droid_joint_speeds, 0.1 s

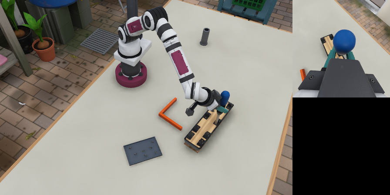R joints 30 42 84 33 70 -129, 509 -103 935, 43 54 -72, 76 -65 -3, 29. Camera 539 -804 1764, -31 55 -78, 87 49 1

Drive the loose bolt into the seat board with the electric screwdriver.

[0.26, 0.22, -0.12, 0.12, 0.43, -0.43, 1.00]
